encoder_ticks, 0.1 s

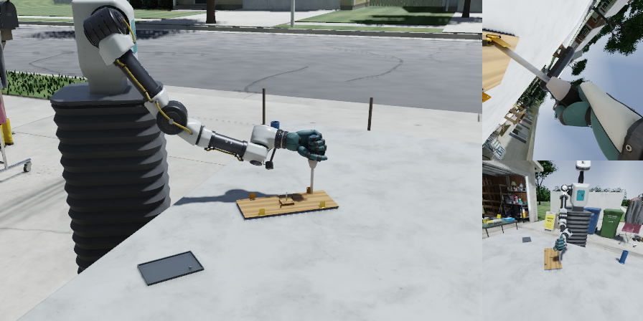R joints 28 2 42 -122 -26 40, 673 -286 168, 50 -86 -7, 86 50 -3, 0, tips 35 64 102, 20 38 67, 5 35 68, -9 32 63, -23 34 57. Torso joints 430. Base. Camera 285 -1684 692, 8 93 -35, 100 -9 -1
2371,2073,2523,655,1752,2499,0,35,64,102,20,38,67,5,35,68,-9,32,63,-23,34,57,430,0,0,2048

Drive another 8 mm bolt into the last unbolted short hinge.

2371,2073,2517,642,1747,2509,0,35,65,102,21,47,59,5,45,61,-10,42,49,-23,43,51,430,0,0,2048
